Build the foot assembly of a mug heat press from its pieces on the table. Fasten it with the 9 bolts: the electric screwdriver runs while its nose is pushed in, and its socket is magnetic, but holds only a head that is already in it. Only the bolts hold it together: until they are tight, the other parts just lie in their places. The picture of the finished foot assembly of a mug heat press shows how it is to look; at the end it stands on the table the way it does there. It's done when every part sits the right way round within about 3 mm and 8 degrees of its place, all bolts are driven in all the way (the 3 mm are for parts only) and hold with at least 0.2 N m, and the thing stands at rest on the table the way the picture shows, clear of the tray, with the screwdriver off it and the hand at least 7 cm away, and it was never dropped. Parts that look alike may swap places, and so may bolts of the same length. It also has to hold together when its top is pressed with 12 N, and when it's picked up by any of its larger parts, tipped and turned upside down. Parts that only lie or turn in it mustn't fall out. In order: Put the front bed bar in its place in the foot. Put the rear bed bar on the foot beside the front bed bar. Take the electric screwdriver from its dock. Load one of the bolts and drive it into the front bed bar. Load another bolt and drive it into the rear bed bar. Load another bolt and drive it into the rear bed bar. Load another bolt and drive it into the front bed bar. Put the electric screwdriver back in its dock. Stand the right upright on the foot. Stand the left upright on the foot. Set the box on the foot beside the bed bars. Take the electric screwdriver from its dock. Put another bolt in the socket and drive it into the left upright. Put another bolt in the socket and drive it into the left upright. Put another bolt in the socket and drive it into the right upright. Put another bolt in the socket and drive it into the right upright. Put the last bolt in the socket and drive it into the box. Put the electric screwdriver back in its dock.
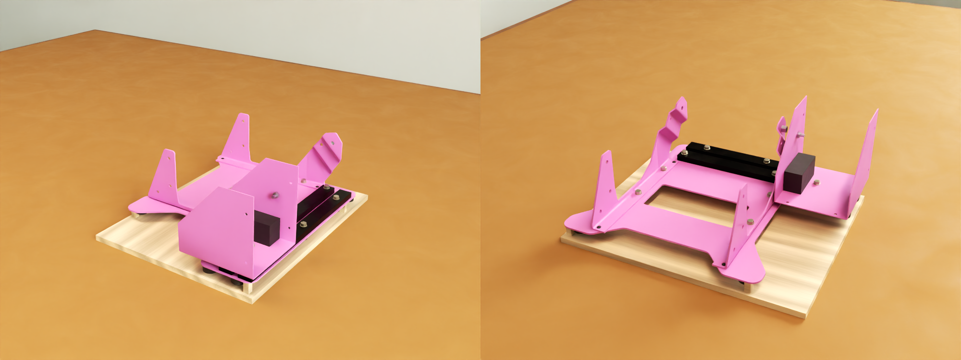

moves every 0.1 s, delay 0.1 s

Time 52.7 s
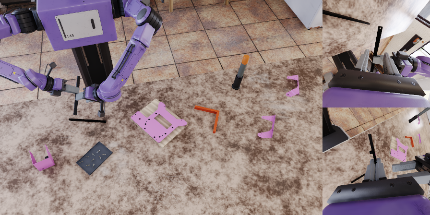C555 R398748450567569527574439472006e286686465 L406744436426562528432431473042e486675486

L493505503
L487510505
L483514507501500501500
L482516507
L485514506
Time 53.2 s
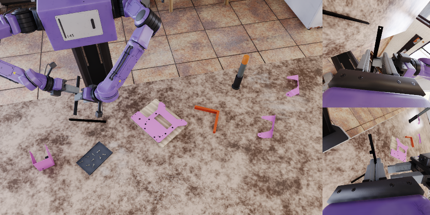C555 R398748450567569527574439472006e286686465 L401748438426561529433431473036e484676484

L488510505500500500500
hold
hold
hold
L500500500
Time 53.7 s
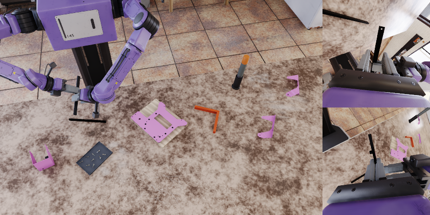C555 R398748450567569527574439472006e286686465 L398751439426561529433431473036e482677483

hold
hold
hold
hold
L500500500
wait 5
L497503502
L492507503501501501500e492503496
L491508504
L493505502
hold
hold
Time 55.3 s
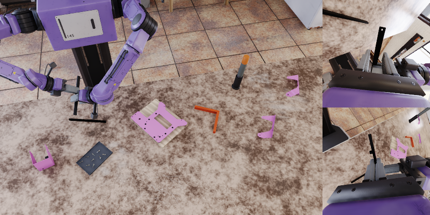C555 R398748450567569527574439472006e286686465 L396753440426560530433431473036e480678482

L500500501500500500464
hold
hold
hold
hold
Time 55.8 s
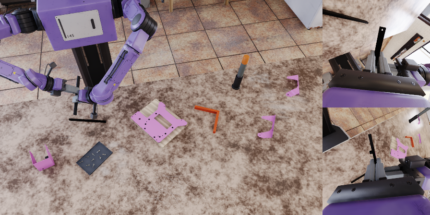C555 R398748450567569527574439472006e286686465 L396753440426560530433431473012e480678482

hold
hold
L500500500
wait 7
R500500500500500500524
hold
hold
hold
R498498499
R494494497
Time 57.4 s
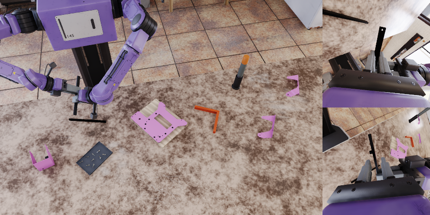C555 R398748450567569527574439472030e286686465 L396753440426560530433431473012e480678482

R489489495
R485484493
R483483493
R484483493
R488487495
